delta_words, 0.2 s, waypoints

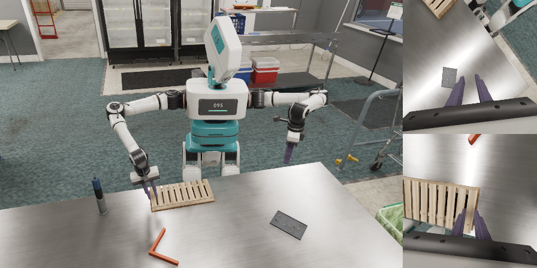R -217 1001 948, 17 98 5, -96 18 -24, 23. L 422 772 978, 0 100 1, 33 -1 95, 32. Base. Camera 1035, 2 55 83, 100 -3 0

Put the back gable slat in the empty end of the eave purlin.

R down 1 tipaway 0 open 15 L right 0 B500500500
